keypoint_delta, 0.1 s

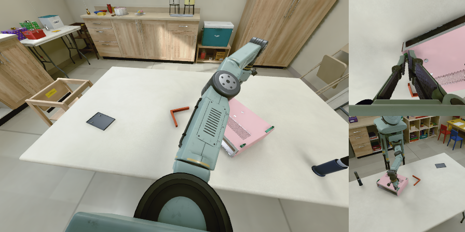R 350 438 592, -11 99 -1, 5 0 -100, 6. Base. Camera 573, 0 75 66, 100 0 0

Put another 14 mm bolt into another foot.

R500503500500500495500500505
